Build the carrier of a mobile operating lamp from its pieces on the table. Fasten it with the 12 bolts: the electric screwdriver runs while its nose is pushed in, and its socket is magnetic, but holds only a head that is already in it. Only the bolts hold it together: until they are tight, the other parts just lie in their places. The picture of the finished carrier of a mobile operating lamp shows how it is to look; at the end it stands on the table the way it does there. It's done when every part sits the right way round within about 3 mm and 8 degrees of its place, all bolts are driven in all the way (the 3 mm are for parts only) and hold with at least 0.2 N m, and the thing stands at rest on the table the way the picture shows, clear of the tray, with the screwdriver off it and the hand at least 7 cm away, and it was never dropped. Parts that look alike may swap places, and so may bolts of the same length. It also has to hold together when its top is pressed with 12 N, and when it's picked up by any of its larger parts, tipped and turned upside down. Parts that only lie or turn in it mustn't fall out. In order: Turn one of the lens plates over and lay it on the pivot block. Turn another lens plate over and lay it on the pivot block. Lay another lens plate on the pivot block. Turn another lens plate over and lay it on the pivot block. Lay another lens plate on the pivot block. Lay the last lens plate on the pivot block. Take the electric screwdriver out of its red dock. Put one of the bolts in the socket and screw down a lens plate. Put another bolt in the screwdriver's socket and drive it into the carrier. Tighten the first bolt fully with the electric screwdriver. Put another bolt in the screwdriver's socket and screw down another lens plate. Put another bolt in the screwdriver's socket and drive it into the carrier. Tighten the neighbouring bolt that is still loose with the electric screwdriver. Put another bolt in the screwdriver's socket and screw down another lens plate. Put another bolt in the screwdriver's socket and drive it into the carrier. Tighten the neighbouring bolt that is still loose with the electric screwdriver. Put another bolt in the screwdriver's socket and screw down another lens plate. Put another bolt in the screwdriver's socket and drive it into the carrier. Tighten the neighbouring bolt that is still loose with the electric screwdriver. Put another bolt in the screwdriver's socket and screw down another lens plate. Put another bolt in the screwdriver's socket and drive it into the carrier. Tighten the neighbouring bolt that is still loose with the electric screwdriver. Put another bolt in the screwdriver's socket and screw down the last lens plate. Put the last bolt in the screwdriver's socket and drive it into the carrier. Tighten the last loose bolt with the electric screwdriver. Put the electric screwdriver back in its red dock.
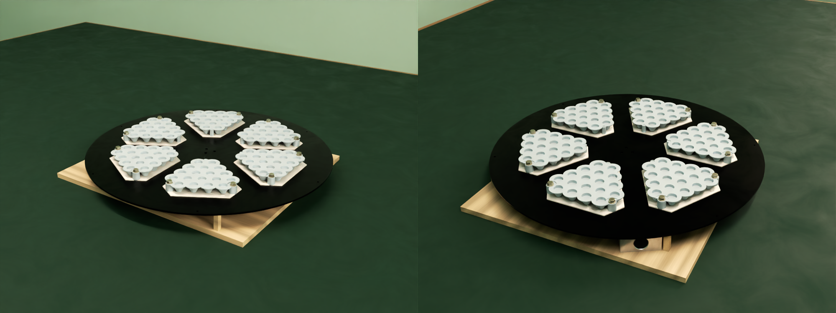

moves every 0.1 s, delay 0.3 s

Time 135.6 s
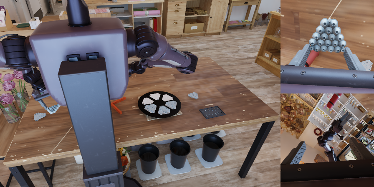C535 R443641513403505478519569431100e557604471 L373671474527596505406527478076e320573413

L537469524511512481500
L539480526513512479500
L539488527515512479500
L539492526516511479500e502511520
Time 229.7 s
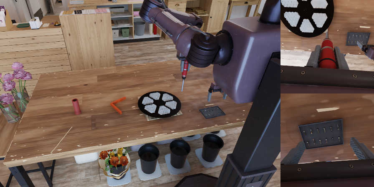C535 R626694515500600500598500521104e695603496 L567639516500600500598500521029e512542473

hold
hold
hold
hold
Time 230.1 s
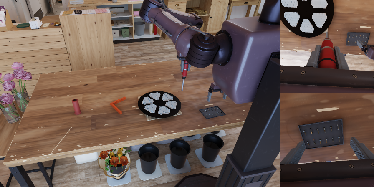C535 R627694515500600500598500521104e695603496 L567639516500600500598500520029e513542473

hold
hold
hold
hold
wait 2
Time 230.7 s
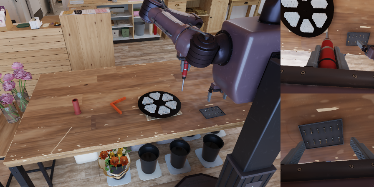C535 R627694515500600500598500521104e695603496 L567639516500600500598500520029e513542473

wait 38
R500500499500500500460
R499506498500499500460
R498515496500498500460
R496523496501498500500
R494528496501497500460
R496525497500497500460
R499518498500499501460
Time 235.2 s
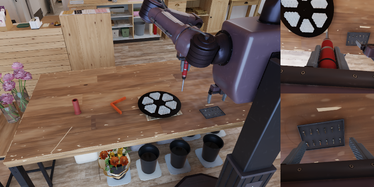C535 R626698514500600500597500523091e694604495 L567639516500600500598500520029e513542473

R500509499501500501460
R501502499501500500460
R500499498500500500460
R500499498500500500472
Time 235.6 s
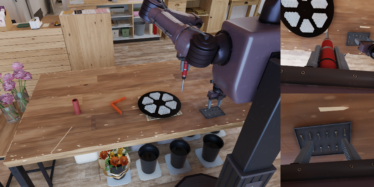C535 R624708513500600500597500526064e690608494 L567639516500600500598500520029e513542473

hold
hold
hold
hold
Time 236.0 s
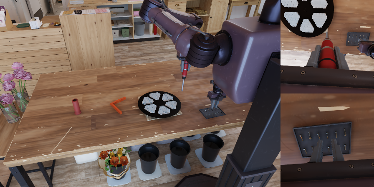C535 R625709513500600500597500526011e690608494 L567639516500600500598500520029e513542473

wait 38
R500504499500498500500
R501512500500496500500
R501515500500496500500
R500513500
R500509500500499500500
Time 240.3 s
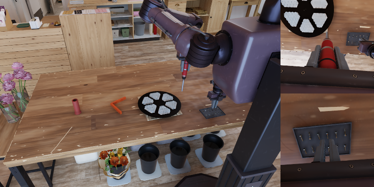C535 R625710513500600500596500527008e690609494 L567639516500600500598500520029e513542473

R501505499
R500503499
R500503499
R500502498
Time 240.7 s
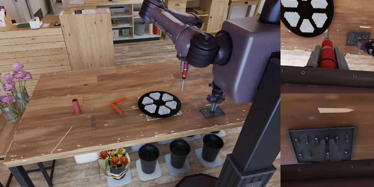C535 R625716514500600500595500531008e688610493 L567639516500600500598500520029e513542473

R500502498
hold
R500502499500500500492
hold
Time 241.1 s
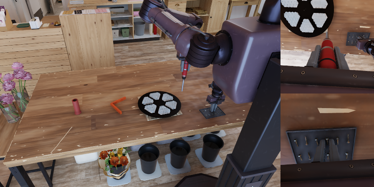C535 R625717514500600500595500531008e688611493 L567639516500600500598500520029e513542473

hold
hold
R501502498
hold
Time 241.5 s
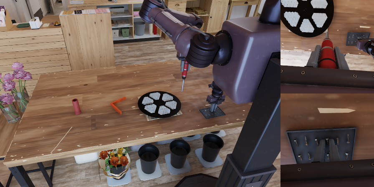C535 R625717514500600500595500531003e687611493 L567639516500600500598500520029e513542473

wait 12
R501500498
R501490498500499501500
R499479497500497503500
R492475500499491509500
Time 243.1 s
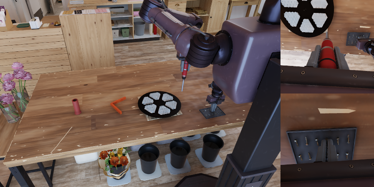C535 R624717514500600500595500531002e687611493 L567639516500600500598500520029e513542473

R486478501498484516500
R481483504499480521500
R479488504501478523500
R479489503503478524500
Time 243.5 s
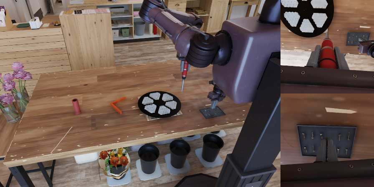C535 R622709513490599498591510541002e693608493 L567639516500600500598500520029e513542473

R479489502505479525500
R481488502507480525500
R482488503508481525500
R482488503509482525500
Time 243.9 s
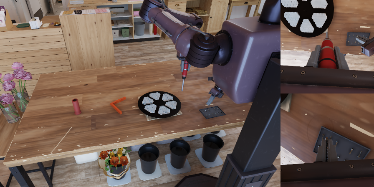C535 R614704515462592492568533565002e701604491 L567639516500600500598500520029e513542473

R481489503511483525500
R481488504513485526500
R482487504514487526500
R483487503514489526500
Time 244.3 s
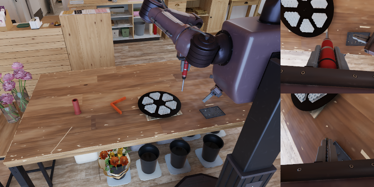C535 R605698517430570486525543587002e703604489 L567639516500600500598500520029e513542473

R483487503515490526500
R485487502516492525500
R487488502514494523500
R490490502511497518500
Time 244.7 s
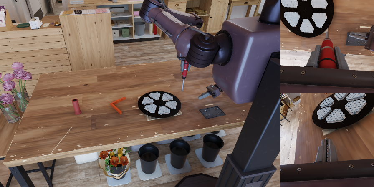C535 R597692519411541482493526596002e700608489 L567639516500600500598500520029e513542473

R494493500508498512500
R497496500504499506500
R499498499
hold
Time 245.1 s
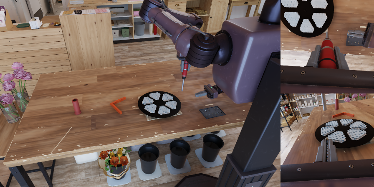C535 R592688520403515480480503598002e692614488 L567639516500600500598500520029e513542473

hold
hold
hold
hold
hold
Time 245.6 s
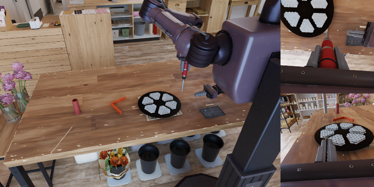C535 R591687520403513480479500598002e690615488 L567639516500600500598500520029e513542473

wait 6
L508498500
L517498502
L528497504
L537497506
L540498506
L538500506
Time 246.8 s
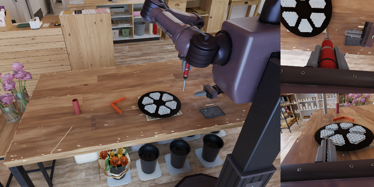C535 R591687520403513480480500598002e690615488 L571638516500600500598500520029e515543475

L528504504501500500500
L516506502
L506505499
L501501499
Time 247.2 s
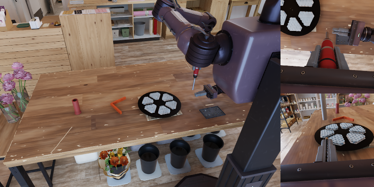C535 R592687520403513480480500598002e690615488 L588638520500600499598501521029e529544483

hold
hold
L499498498
hold
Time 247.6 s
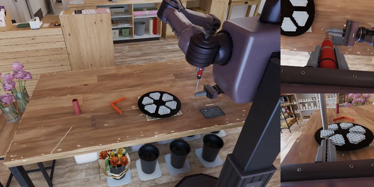C535 R591687520403513480480500598002e690615488 L592641521500600500598500521029e533546485

hold
hold
hold
hold
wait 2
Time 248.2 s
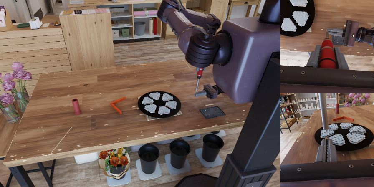C535 R592687520403513480479500598002e690615488 L592641521500600500598500520029e533546485

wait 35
L499501498
L499506498
L499509498
L499508499
L499507498
L499505498
L499503498
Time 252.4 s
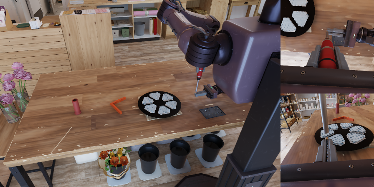C535 R592687520403513480480500598002e690615488 L592643521500600500598500520029e533547485

L499501499
L499501499
L499501498e503499501
L499502498
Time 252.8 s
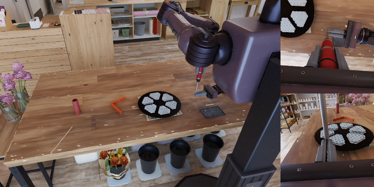C535 R592687520403513480480500598002e690615488 L592646521500600500598500520029e533549486

L499505498
L499507498
L499505498
hold
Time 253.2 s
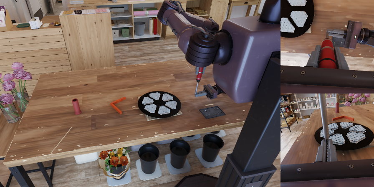C535 R592688520403513480480500598002e690615488 L592647521500600500598500520029e533548486

L499499499
L499497499
hold
hold
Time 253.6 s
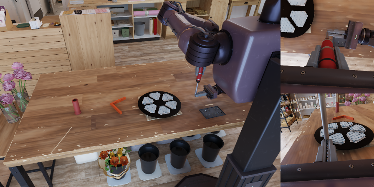C535 R592688520403514480480500598002e690615488 L592648521500600500598501520029e534549486

hold
hold
hold
hold
hold
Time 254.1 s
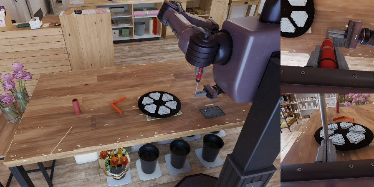C535 R592688520403513480480500598001e690615488 L592647521499600500598501520029e534549486

hold
hold
hold
hold
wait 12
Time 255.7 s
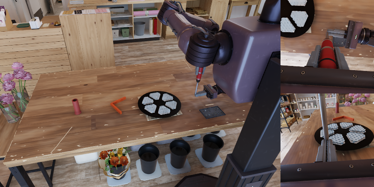C535 R592688520403513480480500598001e690615488 L592647521499600500598501520029e534549486

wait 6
L499503498
L499506499
L499506499
hold
L499499499
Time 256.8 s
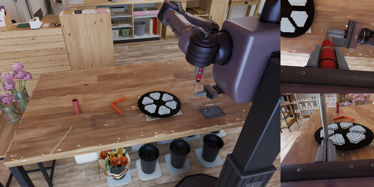C535 R592688520403513480480500598001e690615488 L592647521499600500598501520029e534549486

L499496498
L499497498
hold
hold
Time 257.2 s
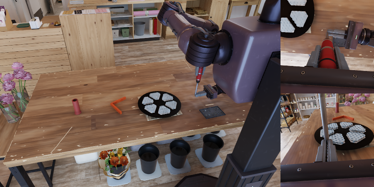C535 R592688520403514480480500598002e690615488 L592648521500600500598500521029e534549486

hold
hold
hold
hold
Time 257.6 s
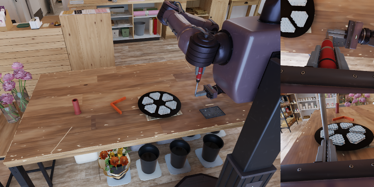C535 R591688520403513480479500598002e690615488 L592647521500600500598500520029e533549486

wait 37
R499498498501500500515
R499499498501500500508
hold
hold
R500498499
R507501500499500499500 L493496498
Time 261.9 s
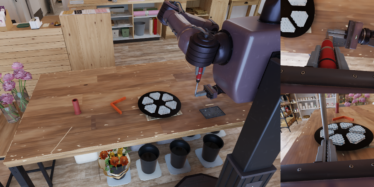C535 R591688520403513480480499598004e690615488 L592647521499600500598501520029e533549486

R517505500498501497497 L483493498
R521509499494502490500 L471494504
R515509495488503482505 L463500514
R511510495485506477500 L459506522
